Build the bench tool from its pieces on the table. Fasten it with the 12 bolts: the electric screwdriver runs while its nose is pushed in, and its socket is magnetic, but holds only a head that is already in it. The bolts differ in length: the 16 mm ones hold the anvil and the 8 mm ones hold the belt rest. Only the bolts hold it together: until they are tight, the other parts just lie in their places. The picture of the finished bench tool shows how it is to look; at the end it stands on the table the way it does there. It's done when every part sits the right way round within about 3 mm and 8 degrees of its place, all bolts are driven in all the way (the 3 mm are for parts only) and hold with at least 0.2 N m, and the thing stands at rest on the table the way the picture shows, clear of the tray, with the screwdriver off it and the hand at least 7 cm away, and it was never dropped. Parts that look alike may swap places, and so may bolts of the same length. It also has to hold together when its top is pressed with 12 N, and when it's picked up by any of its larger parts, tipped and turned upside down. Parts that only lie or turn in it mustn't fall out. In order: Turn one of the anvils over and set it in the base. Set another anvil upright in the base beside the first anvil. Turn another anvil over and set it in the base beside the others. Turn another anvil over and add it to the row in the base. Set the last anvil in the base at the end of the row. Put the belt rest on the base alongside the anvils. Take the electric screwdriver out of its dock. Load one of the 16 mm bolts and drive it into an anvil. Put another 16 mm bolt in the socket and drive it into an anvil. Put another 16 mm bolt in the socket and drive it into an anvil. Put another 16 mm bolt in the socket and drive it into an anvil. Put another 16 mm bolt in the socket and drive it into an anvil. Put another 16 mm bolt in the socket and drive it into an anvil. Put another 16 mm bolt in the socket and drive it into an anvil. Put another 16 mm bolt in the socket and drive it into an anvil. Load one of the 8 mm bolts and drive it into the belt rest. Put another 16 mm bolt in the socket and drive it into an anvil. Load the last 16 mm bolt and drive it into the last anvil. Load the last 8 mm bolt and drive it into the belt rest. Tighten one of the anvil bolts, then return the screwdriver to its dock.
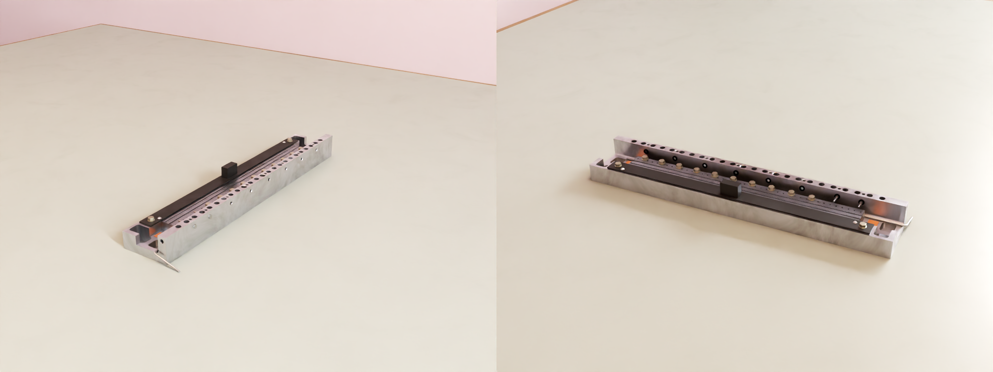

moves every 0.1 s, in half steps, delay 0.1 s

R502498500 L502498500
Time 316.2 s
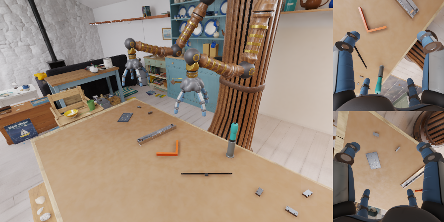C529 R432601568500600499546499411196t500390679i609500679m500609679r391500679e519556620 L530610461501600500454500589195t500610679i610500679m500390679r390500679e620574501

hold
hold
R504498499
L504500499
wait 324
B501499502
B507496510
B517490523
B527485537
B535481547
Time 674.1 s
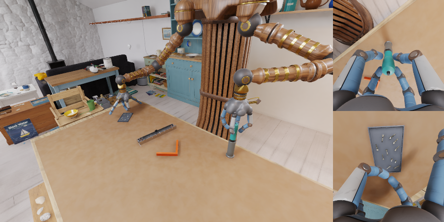C529 R398667571497600505443494582004t500488663i646500657m500512663r354500658e472591643 L583630427499600500582500443043t500529679i534500679m500466679r466500679e687551430

Lt500495500i496500500m500505500r505500500
Lt500495500i495500500m500505500r505500500
Lt500501500i495500500m500505500r505500500
Li495500500m500500499r505500500
Li495500500m500499499r500500499
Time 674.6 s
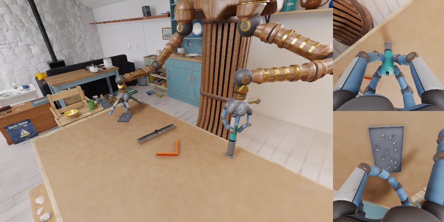C529 R398667571497600505443494582004t500488663i646500657m500512663r354500658e472591643 L583630427499600500582500443034t500525680i528500679m500471680r473500679e687551430

Lt500489495i488500494m500514494r513500493
Lt500477488i472500482m500531483r529500482
Lt500468480i459500469m500543470r543500469
Lt500468479i458500468m500544469r544499468
Lt500470480i459501470r543499469
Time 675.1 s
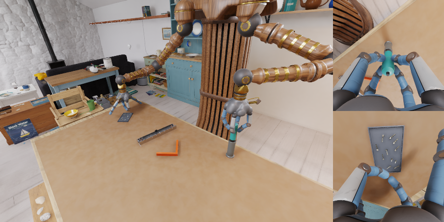C529 R398667571497600505443494582004t500488663i646500657m500512663r354500658e472591643 L583630427499600500582500443030t500523678i524500678m500473678r475501678e687551430

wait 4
Lr543498469
hold
hold
Lm500544469
hold
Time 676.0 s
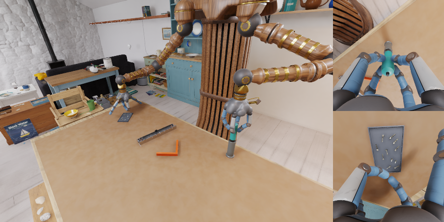C529 R398667571497600505443494582004t500488663i646500657m500512663r354500658e472591644 L583630427499600500582500443029t500522678i524499678m500473678r475500678e687551430

hold
hold
Li460501470
hold
hold
Lm500544468r542498469
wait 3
Li460501471
hold
Lr542497469
hold
hold
Lm499545468
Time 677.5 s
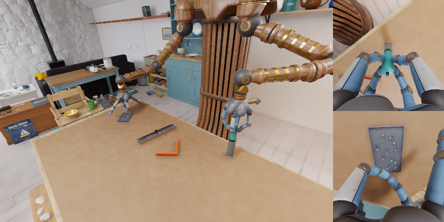C529 R398667571497600505443494582004t500488663i646500657m500512663r354500658e472591644 L583630427499600500582500443029t500522678i524500678m501473678r475500678e687551430

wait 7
Lm499545467
hold
hold
hold
hold
L502494502
L502484502
L502470502
L500452502
L501436504i460500472
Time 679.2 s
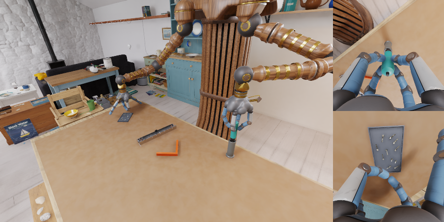C529 R398667571497600505443494582004t500488663i646500657m500512663r354500658e472591644 L583626427499600500582500443029t500522678i524500678m501473678r475500678e688549429

L501422504
L499412504
L498408502
L498408500
L497408503e489448476
